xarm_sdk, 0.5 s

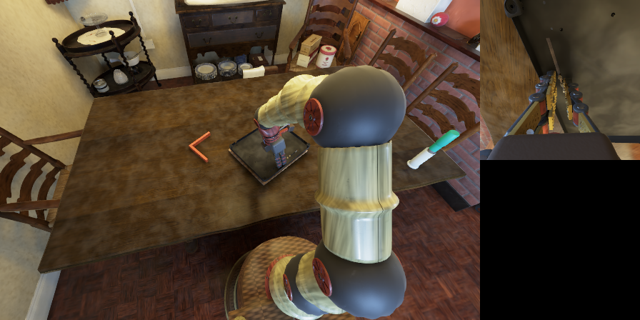R 487 -109 814, -7 -32 -95, 96 24 -15, 12. Base. Camera 46 175 1527, 56 -13 -82, -22 -97 0
arm.set_servo_cartesian([487.3, -109.3, 814.2, -170.9, 16.7, 106.7])
arm.set_gripper_position(79)
base.move(0.0, 0.0, 0.0)

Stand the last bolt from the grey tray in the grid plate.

arm.set_servo_cartesian([485.6, -126.9, 840.2, -174.1, 16.7, 98.1])
arm.set_gripper_position(260)
